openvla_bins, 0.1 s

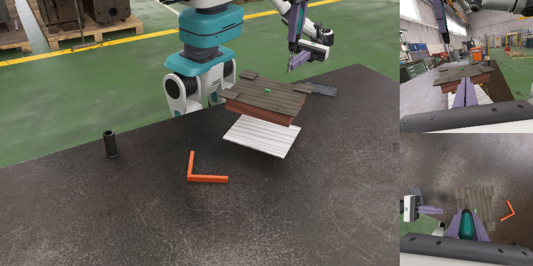R 305 -312 1130, 1 81 58, -69 43 -59, 27. L 351 -257 1340, -69 54 -49, -72 -41 56, 2. Base. Camera 802, 0 -81 -59

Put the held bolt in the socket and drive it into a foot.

132 119 140 128 128 128 0 128 128 128 128 128 128 0 128 128 128
